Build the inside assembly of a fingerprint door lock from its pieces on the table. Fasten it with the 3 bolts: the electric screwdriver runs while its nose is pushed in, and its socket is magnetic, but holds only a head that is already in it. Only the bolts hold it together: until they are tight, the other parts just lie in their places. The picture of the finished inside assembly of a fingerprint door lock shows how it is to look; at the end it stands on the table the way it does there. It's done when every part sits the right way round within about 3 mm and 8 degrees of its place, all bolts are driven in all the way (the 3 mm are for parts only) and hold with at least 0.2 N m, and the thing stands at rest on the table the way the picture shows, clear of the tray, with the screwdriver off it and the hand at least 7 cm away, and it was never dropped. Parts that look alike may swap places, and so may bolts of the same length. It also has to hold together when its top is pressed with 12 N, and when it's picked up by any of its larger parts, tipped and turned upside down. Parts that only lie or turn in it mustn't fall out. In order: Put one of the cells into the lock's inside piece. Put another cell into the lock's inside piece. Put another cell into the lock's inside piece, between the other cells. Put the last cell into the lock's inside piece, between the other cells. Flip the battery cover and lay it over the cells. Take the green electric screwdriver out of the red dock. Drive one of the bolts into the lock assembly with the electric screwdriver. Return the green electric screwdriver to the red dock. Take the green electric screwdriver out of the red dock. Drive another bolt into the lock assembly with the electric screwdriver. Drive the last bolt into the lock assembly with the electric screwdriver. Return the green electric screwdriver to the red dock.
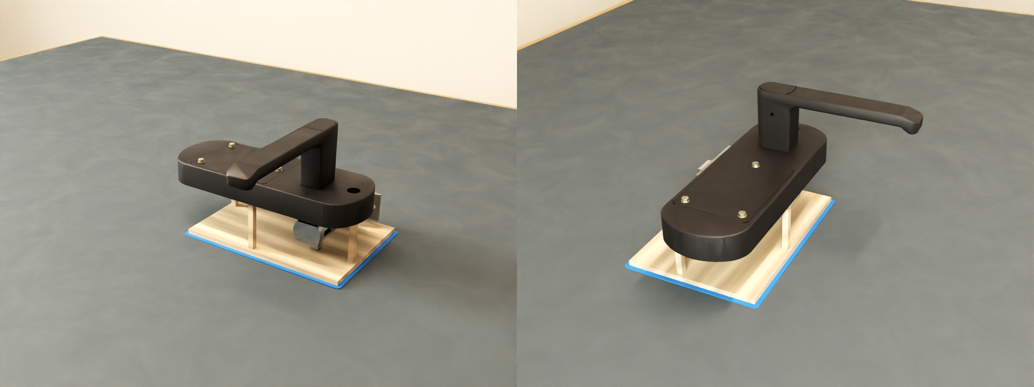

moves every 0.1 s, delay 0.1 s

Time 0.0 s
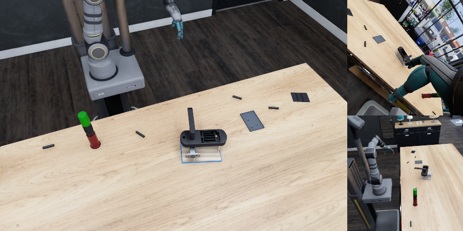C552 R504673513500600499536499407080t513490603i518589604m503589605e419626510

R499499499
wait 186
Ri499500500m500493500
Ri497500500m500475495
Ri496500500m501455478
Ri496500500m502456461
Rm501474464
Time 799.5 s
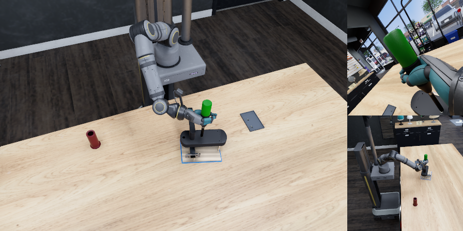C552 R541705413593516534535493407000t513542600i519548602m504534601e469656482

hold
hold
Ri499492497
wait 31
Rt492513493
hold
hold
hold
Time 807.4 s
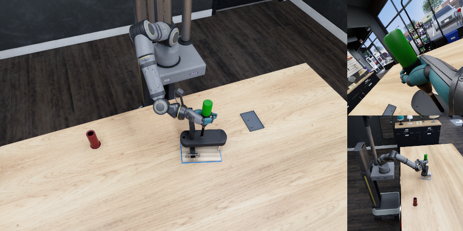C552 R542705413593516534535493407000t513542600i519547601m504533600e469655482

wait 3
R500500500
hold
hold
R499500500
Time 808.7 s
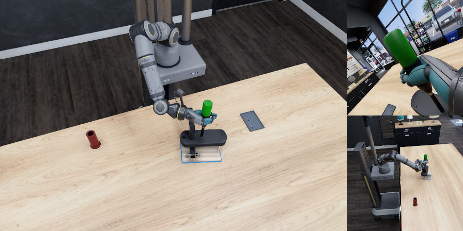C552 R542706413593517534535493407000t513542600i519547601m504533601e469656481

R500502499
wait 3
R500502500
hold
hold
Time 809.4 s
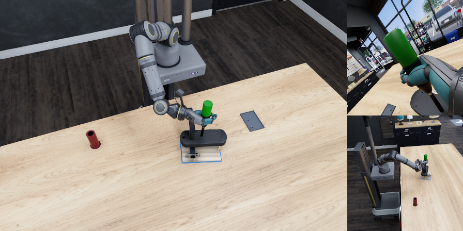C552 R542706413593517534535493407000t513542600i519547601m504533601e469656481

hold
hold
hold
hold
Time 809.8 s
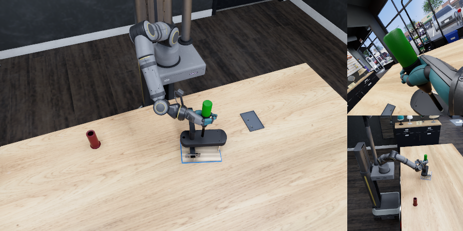C552 R542706413593517534535493407000t513542600i519547601m504533601e469656481

hold
R499502500i499492497
hold
hold
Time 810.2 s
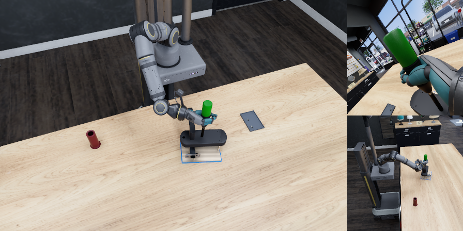C552 R542707413593517534535493407000t513542600i519548602m504533601e469656481

hold
R500501500
hold
hold
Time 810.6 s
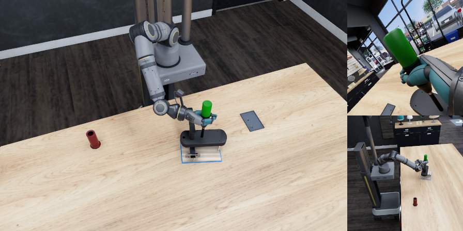C552 R542707413593517534535493407000t513542600i519548602m504533601e469656481

hold
hold
R500502500
hold
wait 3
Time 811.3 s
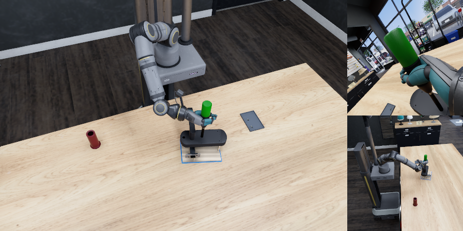C552 R542707413592517534536493407000t513542600i519548602m504533601e469656481

hold
R500502500
hold
hold
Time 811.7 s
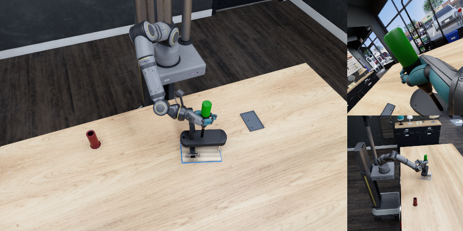C552 R542707413593517534535493407000t513542600i519548602m504533601e469656481

hold
hold
hold
R500502499
hold
hold
R499503500
hold
hold
hold
hold
hold
hold
hold
hold
hold
hold
hold
hold
hold
hold
hold
hold
hold
hold
hold
hold
hold
hold
hold
hold
hold
hold
hold
hold
hold
hold
hold
hold
hold
Rt492513493
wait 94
Rm500502502
Rt493512493i499493497
R500500499t493512494i499493498
R500498499t493511494i499494498
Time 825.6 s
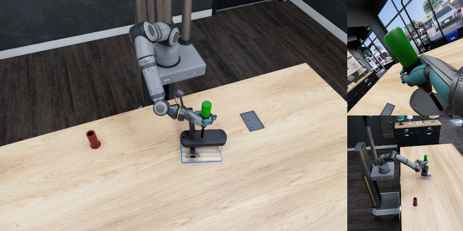C552 R542708413593518534535493407000t513542600i519548602m504533601e469657481

R500496499
R500492500
R500488500t493510495
R503482497499502502500
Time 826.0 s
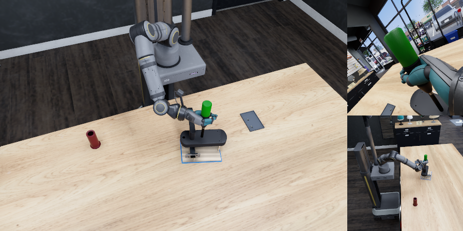C552 R542707413593517534535493407000t513542600i519548602m504533601e469656481

R507478493498504506500m501502503
R514477485497508511500
R519478478497513515500m501503503
R521484471498518517500m501505503
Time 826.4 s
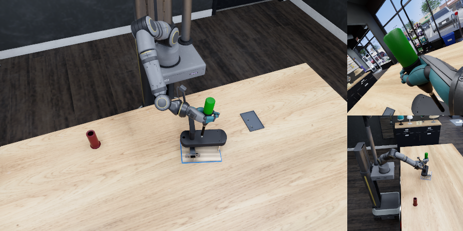C552 R544700411593523530532494405000t514542600i519548602m504533601e472651484

R520490466500522517500t492511494m501505504
R516496465501524515500
R512500467502524513500
R507502474503520510500
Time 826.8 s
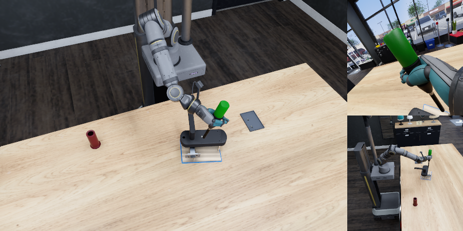C552 R551697399591540508510497401000t514542600i519548602m504534601e480645486

R504502481502515507500
R501501489501509505500
R500500495500505503500
hold
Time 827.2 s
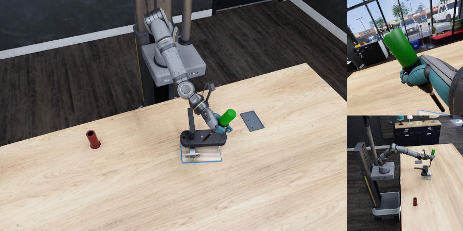C552 R553698391587548492491500400000t514542600i519548602m504533601e484645486

hold
hold
hold
hold
hold
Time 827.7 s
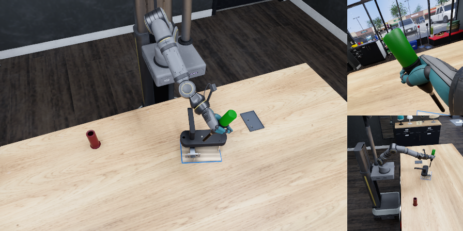C552 R553698391586549491489500401000t514542600i519548602m504533601e484645486

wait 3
B500504500
B500513500
B500526500
B500539500
B500550500
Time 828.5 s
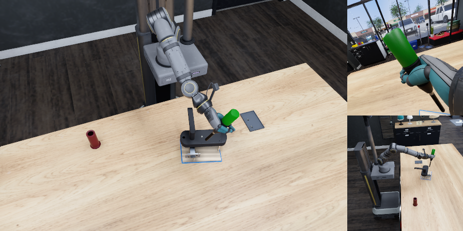C552 R557698392587549491489500401000t514542600i519548602m504533601e489645488

B500559500
B500564500
B501566500
Ri500494498 B501565500
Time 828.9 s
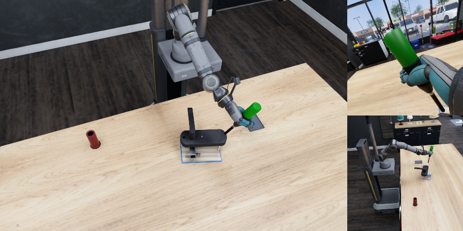C552 R579698401586549491489500401000t514542600i519548602m504533601e511645496

B500561500
B500554500
R498499501i499495498 B500544500
R497500500501500500500m501504503 B500533500
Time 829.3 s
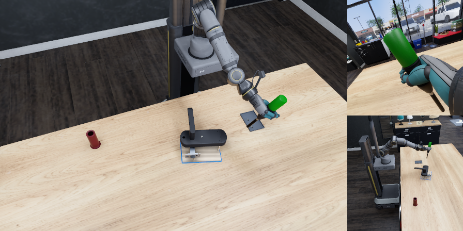C552 R604698410586550490489500401000t514542600i520548602m504534601e535645504

B500520500
hold
hold
Rt492510495
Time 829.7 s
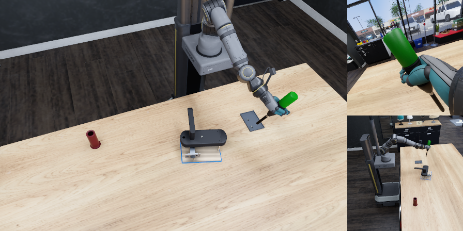C552 R612699413586549491489501401000t514542600i520548602m504534601e544645508

R501498501
hold
hold
hold
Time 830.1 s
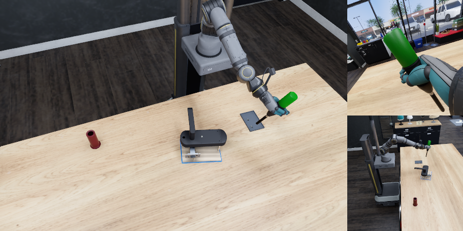C552 R612698413587549491489501401000t514542600i520548602m504534601e544644508

hold
hold
hold
hold
hold
hold
hold
hold
hold
hold
Ri499494498
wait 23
R499499499500501501500
R500500497501503502500
R500503494502508503500
